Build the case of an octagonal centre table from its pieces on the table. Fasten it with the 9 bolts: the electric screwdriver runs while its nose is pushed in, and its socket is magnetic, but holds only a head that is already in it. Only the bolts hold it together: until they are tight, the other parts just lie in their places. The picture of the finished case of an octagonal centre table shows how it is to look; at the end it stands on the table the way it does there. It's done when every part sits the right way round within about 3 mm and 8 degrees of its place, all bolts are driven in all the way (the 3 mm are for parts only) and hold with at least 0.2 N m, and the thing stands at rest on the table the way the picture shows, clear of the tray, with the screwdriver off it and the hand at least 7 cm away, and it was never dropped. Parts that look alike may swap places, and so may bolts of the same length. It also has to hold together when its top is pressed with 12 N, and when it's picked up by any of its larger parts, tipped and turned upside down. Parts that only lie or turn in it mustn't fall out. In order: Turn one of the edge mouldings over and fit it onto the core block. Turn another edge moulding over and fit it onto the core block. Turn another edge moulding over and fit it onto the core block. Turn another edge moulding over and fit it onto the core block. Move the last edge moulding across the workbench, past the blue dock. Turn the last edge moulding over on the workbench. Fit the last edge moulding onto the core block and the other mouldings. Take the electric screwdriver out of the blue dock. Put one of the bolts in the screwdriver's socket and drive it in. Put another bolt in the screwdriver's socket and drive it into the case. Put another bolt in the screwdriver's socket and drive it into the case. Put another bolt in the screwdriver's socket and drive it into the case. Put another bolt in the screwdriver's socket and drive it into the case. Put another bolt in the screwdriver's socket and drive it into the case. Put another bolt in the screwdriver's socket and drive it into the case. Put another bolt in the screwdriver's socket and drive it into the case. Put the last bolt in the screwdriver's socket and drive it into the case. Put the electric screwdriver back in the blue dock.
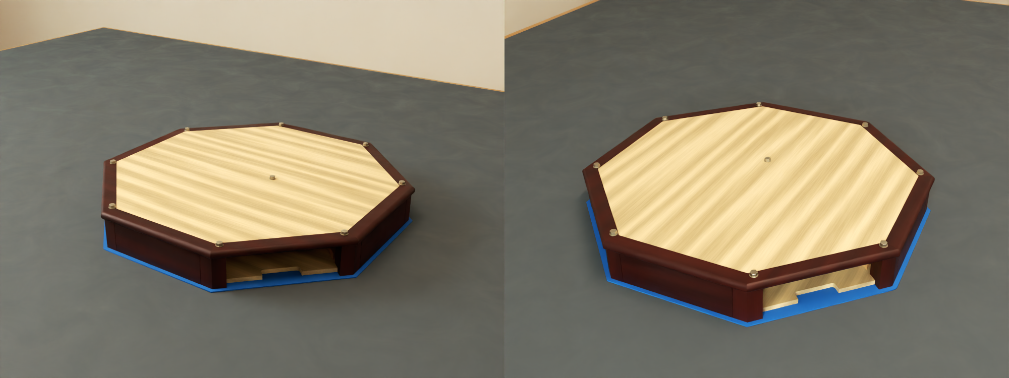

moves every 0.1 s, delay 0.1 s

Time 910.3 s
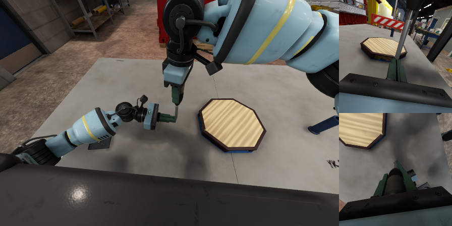C554 R509573317500600501476501403037e582528293 L509608317599515492492499400001e395596272 E505554

R500500500500461500500
R500500500500462500500
R500500500500462500500
R500500500500477500500
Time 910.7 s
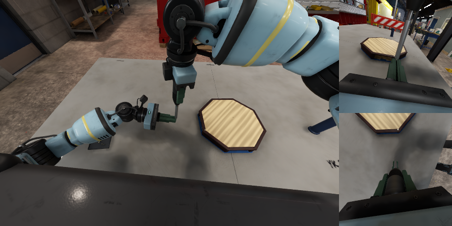C554 R509573317500600501535501406037e582530293 L509608317599515493493499400001e395596272 E505554

R500500499500507500500
R500499499500530500500
R500499500499537500500
R500500500499530500500
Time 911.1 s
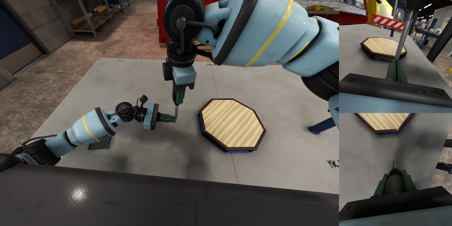C554 R509573317500600501505501400037e582530293 L509608317599515492492499400001e395596272 E505554

R500500500500514500500
R500500499500503500500
hold
hold
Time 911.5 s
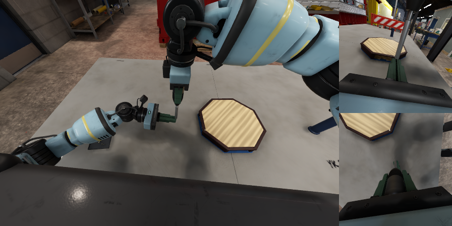C554 R509573317500600501492501400037e582529293 L509608317599515492493499400001e395596272 E505554

hold
hold
Re497517503
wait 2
R500500500
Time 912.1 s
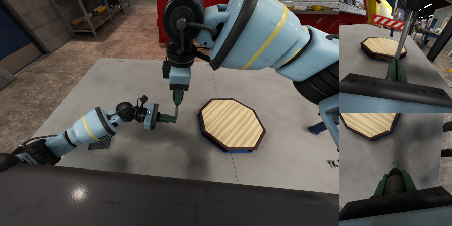C554 R509573317500600501492501400037e581534294 L509609317599515492492499400001e396596272 E505554

hold
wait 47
L500500500500500500515
L500500500500500500505
L500500500500500500505
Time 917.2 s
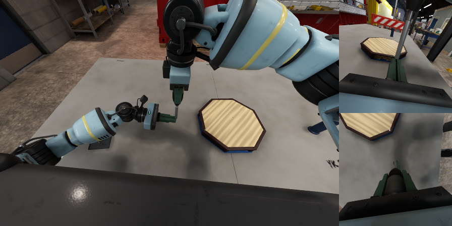C554 R509574317500600501492501400037e581534294 L509609317599515493493499400011e396596272 E505554

hold
R500497500 L500500500500500500504
R500494500e500493499 L498500500
R501492500 L494500500
